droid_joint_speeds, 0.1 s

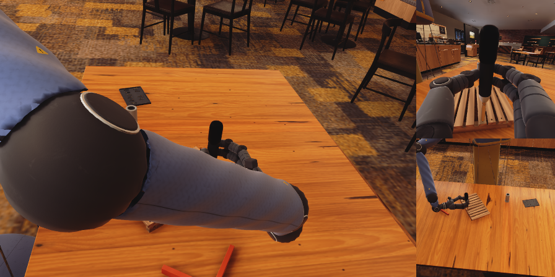R joints 51 62 -87 72 -28 83 115, 670 -410 179, -6 100 2, 100 6 0, 21, tips 0 -22 175, 15 22 177, -15 22 177. Torso joints 857. Base. Camera 274 -962 708, 46 67 -58, 86 -50 10

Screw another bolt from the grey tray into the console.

[-0.04, 0.05, 0.03, 0.07, 0.00, -0.02, -0.01, 0.96, 0.000, 0.000, 0.000, 0.000, 0.000, 0.000, 0.000, 0.000, 0.000, 0.001, 0.000, 0.000, 0.00]
